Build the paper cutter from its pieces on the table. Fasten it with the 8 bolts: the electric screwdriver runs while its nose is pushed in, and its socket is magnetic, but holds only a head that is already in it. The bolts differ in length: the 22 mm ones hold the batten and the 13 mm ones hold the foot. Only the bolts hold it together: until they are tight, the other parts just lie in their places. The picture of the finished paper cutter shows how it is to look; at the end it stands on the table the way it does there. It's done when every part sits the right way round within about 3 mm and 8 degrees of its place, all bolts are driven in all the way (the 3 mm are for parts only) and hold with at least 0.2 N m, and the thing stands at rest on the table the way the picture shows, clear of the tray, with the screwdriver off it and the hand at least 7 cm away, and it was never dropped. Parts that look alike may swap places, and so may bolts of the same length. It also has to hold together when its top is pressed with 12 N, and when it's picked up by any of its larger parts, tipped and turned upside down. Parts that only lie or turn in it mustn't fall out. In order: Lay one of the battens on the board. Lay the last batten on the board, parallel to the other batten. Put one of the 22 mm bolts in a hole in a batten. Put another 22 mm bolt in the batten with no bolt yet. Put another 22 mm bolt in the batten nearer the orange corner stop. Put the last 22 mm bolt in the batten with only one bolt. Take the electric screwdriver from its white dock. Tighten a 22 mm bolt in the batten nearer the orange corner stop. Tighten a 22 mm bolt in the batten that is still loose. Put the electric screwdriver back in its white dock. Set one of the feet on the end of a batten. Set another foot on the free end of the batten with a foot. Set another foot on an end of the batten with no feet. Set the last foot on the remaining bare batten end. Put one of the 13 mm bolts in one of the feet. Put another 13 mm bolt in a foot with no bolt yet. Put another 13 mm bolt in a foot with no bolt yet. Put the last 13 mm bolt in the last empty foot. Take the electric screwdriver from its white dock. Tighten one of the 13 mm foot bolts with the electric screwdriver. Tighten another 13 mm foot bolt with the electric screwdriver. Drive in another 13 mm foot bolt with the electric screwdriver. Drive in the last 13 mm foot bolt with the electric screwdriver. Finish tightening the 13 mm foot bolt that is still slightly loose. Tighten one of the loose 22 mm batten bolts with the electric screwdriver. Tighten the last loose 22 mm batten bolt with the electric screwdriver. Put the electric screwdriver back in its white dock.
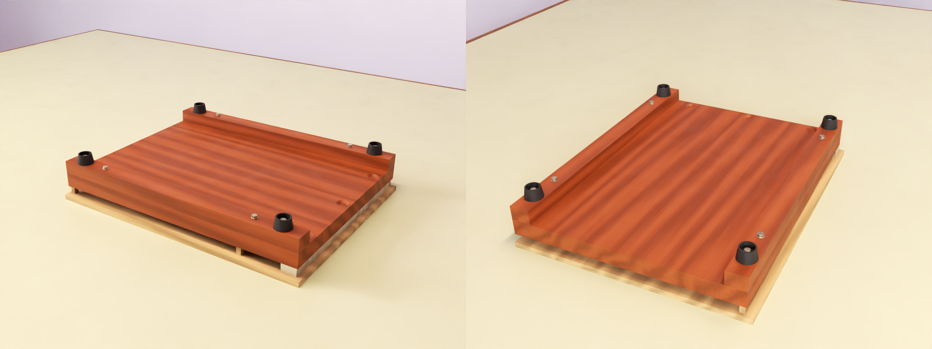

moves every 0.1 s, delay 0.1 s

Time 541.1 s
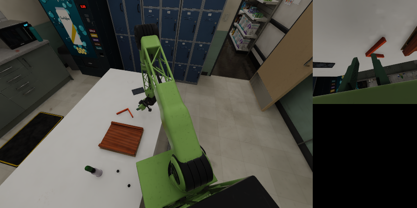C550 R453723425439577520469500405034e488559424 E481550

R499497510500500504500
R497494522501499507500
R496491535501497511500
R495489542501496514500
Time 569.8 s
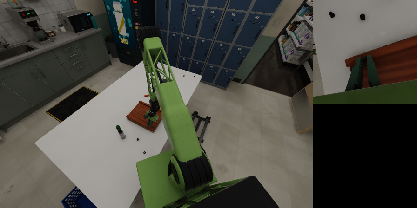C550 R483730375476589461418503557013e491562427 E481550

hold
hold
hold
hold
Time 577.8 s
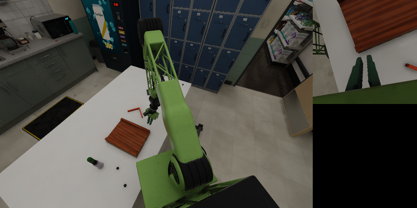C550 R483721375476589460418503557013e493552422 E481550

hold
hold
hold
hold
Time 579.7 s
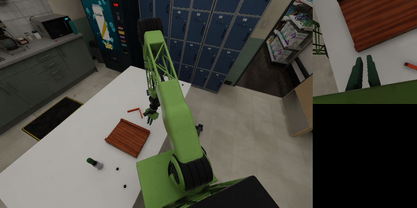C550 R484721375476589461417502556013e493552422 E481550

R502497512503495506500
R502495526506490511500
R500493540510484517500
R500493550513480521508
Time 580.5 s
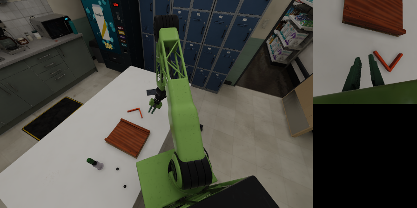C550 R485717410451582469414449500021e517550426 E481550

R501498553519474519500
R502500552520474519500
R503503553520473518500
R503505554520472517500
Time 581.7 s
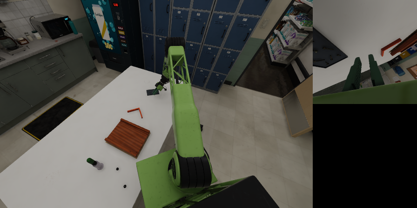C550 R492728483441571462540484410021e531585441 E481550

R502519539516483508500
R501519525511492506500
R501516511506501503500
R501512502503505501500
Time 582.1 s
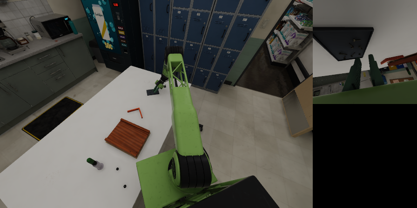C550 R493735492439571465549499413021e532597444 E481550

R500507499
R500504499
hold
hold
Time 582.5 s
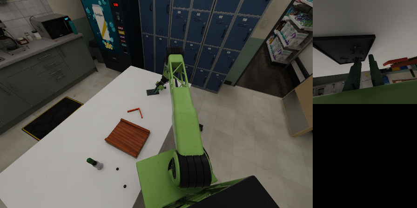C550 R493737491438572467547500412021e533597445 E481550

hold
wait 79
R500501500500497500489
R500503501500492500500
R500504501500488500500
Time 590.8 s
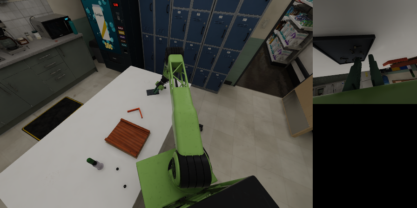C550 R493737491440572465550500413009e532599445 E481550

R500505501500486500500
R500504501500489500500
R500503500
R500502500
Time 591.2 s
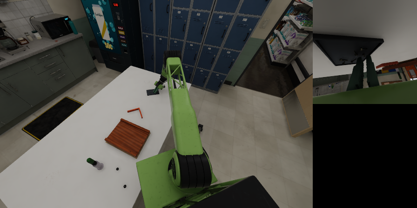C550 R493739492446572456564500423010e530605446 E481550

hold
R499501501
R499500501
R499500501
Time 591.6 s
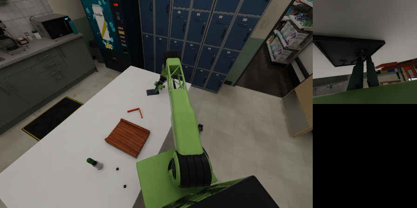C550 R493739492446572456564500423010e530605446 E481550

R499501501
R500502501
hold
R500502500
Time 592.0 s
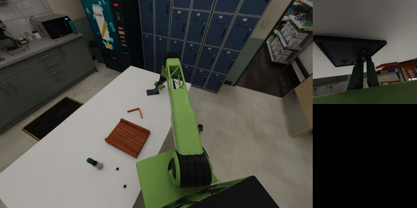C550 R493740493446572456564500423010e530606446 E481550

R500502500
R500502500
hold
R500502500500500500490
hold
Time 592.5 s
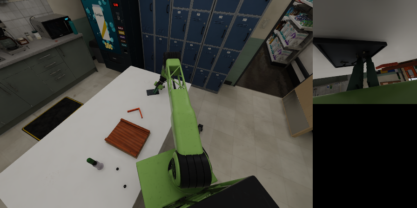C550 R493740493446571455564500423010e530606446 E481550

hold
R500499501
R500501500
hold
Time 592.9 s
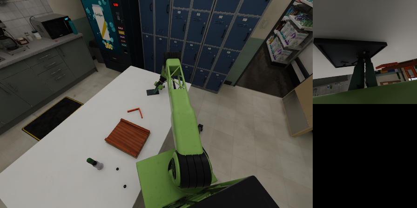C550 R493740493446572456564500423006e530606446 E481550

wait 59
R500500500
R500496500
R498490498498502499500
R493482491495507498500
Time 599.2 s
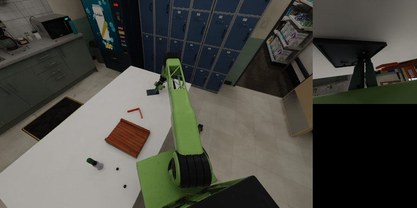C550 R492738492446571455563499422006e529604446 E481550

R487479481490514497500
R481478471483523495500
R476480464477528493500
R472481462475530492500
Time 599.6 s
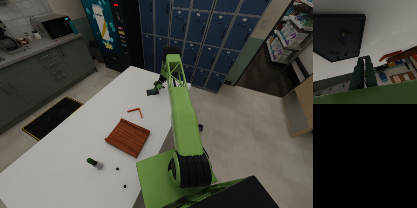C550 R484729480437565458534475410006e527591443 E481550

R471483461473531491500
R472485460472531490500
R473487459472530490500
R473488458471530490500
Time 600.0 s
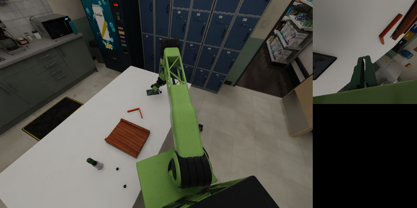C550 R471722462428559464486437424006e521579439 E481550

R474489458470529489500
R474491458470528488500
R474491458470528488500
R474492457471528488500
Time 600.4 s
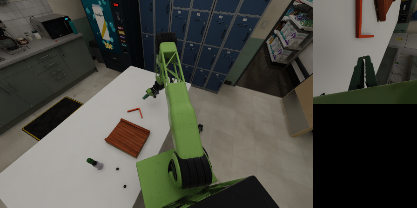C550 R461718446424557471452419467006e512569434 E481550

R472494456471527487500
R471498455471527486500
R471500456471527486500
R473500457472526486500
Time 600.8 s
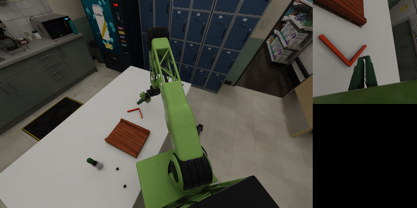C550 R446716424425562478435433536006e497562428 E481550

R474501457473526486500
R475503457474526485500
R476504457475525485500
R477506458477525485500
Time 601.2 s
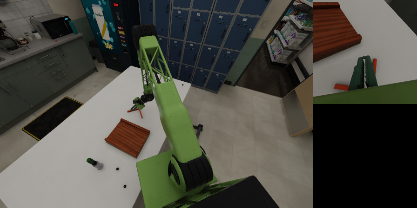C550 R436717407430568480445466576006e478558420 E481550

R479510462480522486500
R482513470485517489500
R487515481490511493500
R495513490495505497500
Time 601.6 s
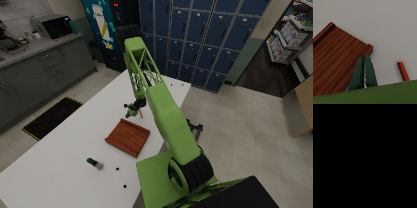C550 R426723392438576481470500595006e462560413 E481550

R500510496
R501506499
R500503500500500500500
hold
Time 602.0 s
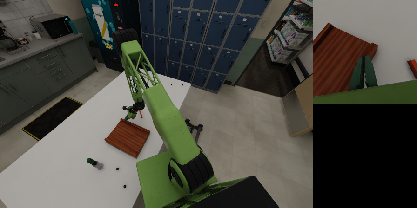C550 R426726391438576480471501596006e460563414 E481550

hold
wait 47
R500501501
R500502501
R500503500
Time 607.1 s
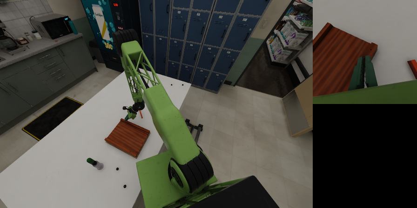C550 R426726391438576480471501596006e460563414 E481550

R500503500
R499502500
R499502500
R499502499
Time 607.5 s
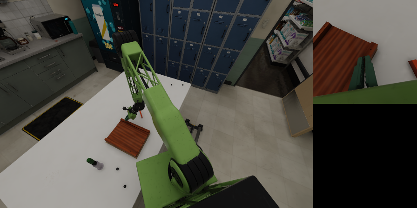C550 R426727391438576480471501596006e460565415 E481550

R499502499
R499501500
hold
hold
hold
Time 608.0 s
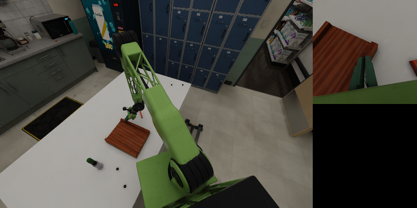C550 R426728391438576480471501596006e459565415 E481550

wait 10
R499502500
R499504500500500500514
R499503500500500500507
hold
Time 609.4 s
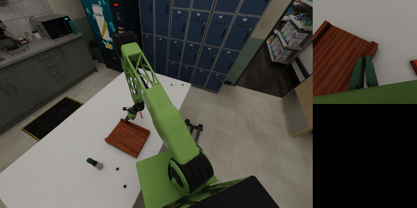C550 R426729391438576480471501596016e459566415 E481550

hold
hold
hold
hold
hold
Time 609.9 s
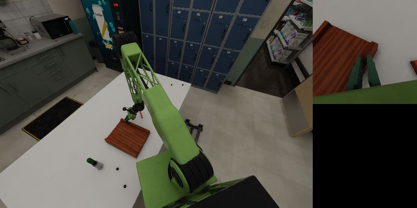C550 R426729391438576480471501596013e459566415 E481550

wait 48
R500496500
R501492501
R504486509504496504500
R507482519508492508500
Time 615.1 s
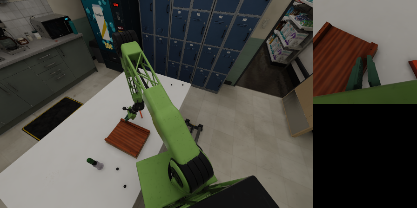C550 R427725393437575481469498595013e462563415 E481550

R513483530513486514500
R516486538518481518508
R518490545521479521500
R518491548524478522500
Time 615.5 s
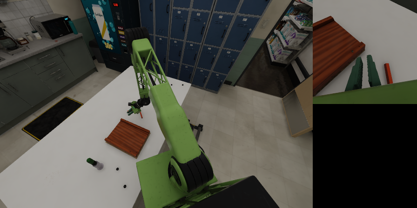C550 R434718411423560480448458575021e480564424 E481550

R519493550526478521500
R519494549528478521500
R520496548529478521500
R522497547530478521500
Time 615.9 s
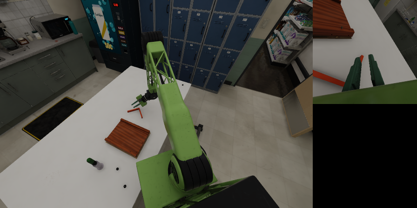C550 R442716430415546475448422535021e499572433 E481550

R525498546531478520500
R526500546531478520500
R526502545531477520500
R525503544532476519500
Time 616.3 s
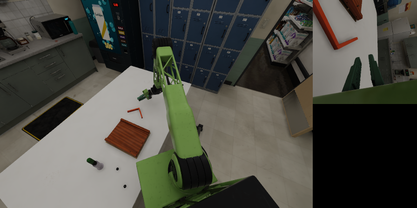C550 R454716450414534463473407476021e514584440 E481550

R524504542532477519500
R523506541531477518500
R524509540529477517500
R523509538527477516500
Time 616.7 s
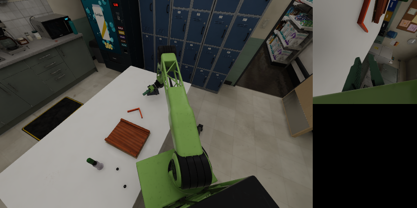C550 R467719471423533446520432430021e521598444 E481550

R522510537526478514500
R522511535525478513500
R521512534523479513500
R519513534521479512500
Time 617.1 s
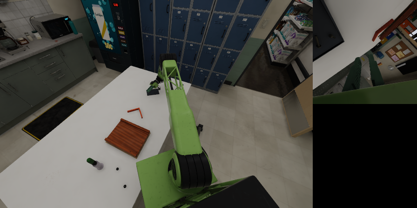C550 R476723485434540436552464423021e524613447 E481550

R517513532520480510500
R515513531519481509500
R513514526516483507500
R509516520512487505500
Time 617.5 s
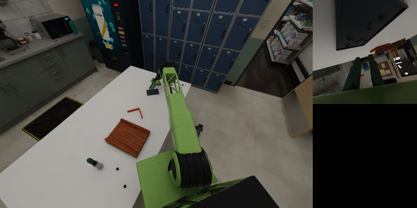C550 R485730500449552431578495438021e524630448 E481550

R504515512507492503500
R500515505503497501500
R498511501
R498506501
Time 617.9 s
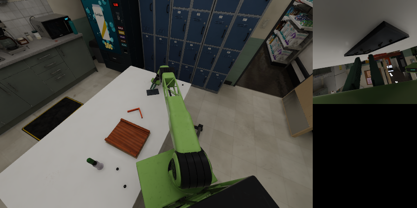C550 R485735502452554431582499442021e523640448 E481550

hold
hold
hold
hold
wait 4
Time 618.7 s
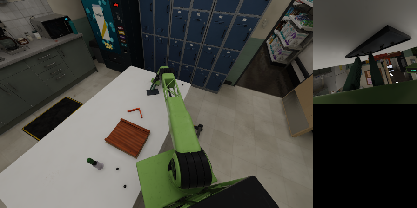C550 R485736502451554431581499442021e523641448 E481550

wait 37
R500500500501500501494
R500502500
R500504500
R499507500
R499507499
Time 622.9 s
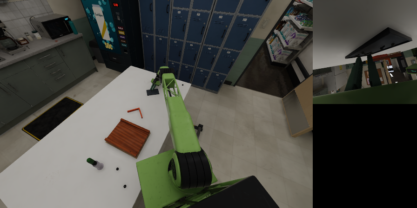C550 R485737502451554432581501442015e523642448 E481550

R499506499
R500505500
hold
R500503500
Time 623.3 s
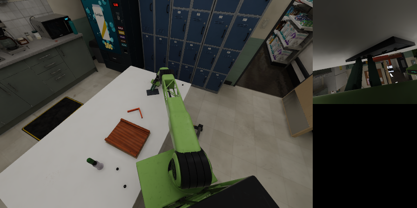C550 R485739502451554432581501442015e523644448 E481550

hold
R500503500501500500485
hold
hold
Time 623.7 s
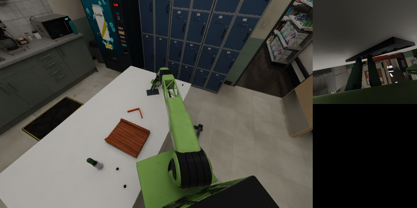C550 R485739502451554432581501442007e523643448 E481550

R500502501500500500500
hold
hold
hold
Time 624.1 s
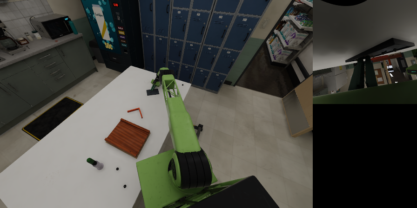C550 R485739502451554432581501442006e523644448 E481550

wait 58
R500501500
R500498500
R500492500
R499485495498502499500
R498482489495505497500
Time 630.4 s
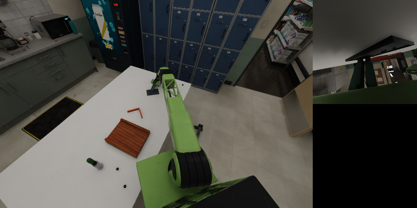C550 R485736501450554432581500441006e523639448 E481550

R497483482493509495500
R496485476490512494500
R496487473488514492500
R496490471488514491500
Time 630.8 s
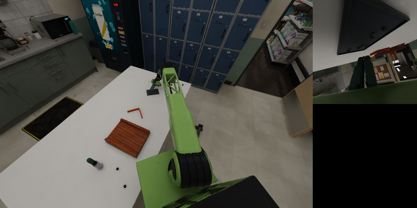C550 R483729491443549434568483429006e525621448 E481550

R496489469487515490500
R496488468487516490500
R496489466486517489500
R496490464485518487500
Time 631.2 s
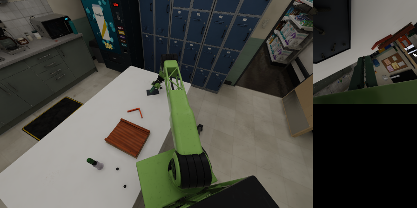C550 R481724477435545439545459421006e526603446 E481550

R495490462485518486500
R494489459485519485500
R493490456484520484500
R494491455483520483500
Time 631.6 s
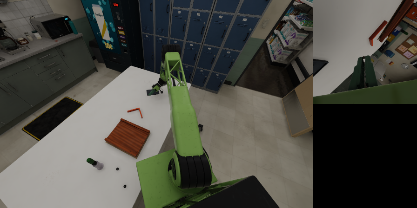C550 R478720461429547448514437424006e526585441 E481550

R495492455482520482500
R495493454482520481500
R497494452482520480500
R498496451482520480500
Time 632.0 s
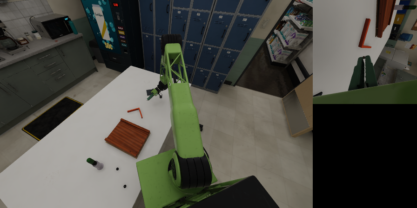C550 R475717440427554457473420446006e523570436 E481550

R497499450483519479500
R496501449484519478500
R497500450484518478500
R500500451485517478500
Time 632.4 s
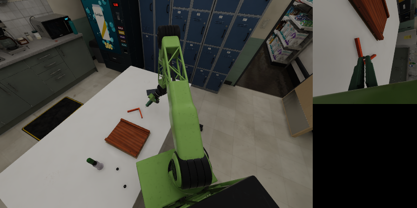C550 R474716415436567463432428486006e516559430 E481550

R500502451486517477500
R499503449487517476500
R498503449488515476500
R499505449490514476500
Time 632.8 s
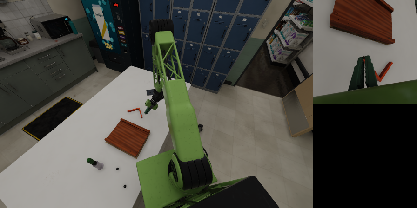C550 R473717392452580463412457519006e502552424 E481550

R500508450491513475500
R501509452493511476500
R500511462495508481500
R500512474497506487500
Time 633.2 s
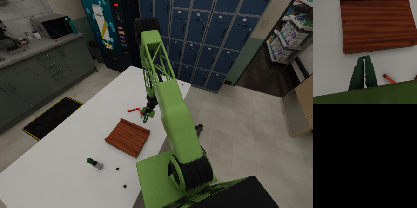C550 R473721372474588460408491538006e482552419 E481550

R499513487
R499511496499500498500
R499507500
R499504500500500500500
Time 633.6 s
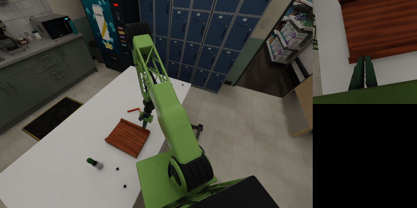C550 R473726369479589459409497541006e476557419 E481550

hold
hold
hold
hold
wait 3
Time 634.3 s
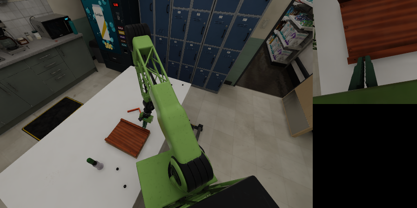C550 R473726369479589459409497541006e476558419 E481550

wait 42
R500501501
R500502501
R500502501
R500502501
R499502500
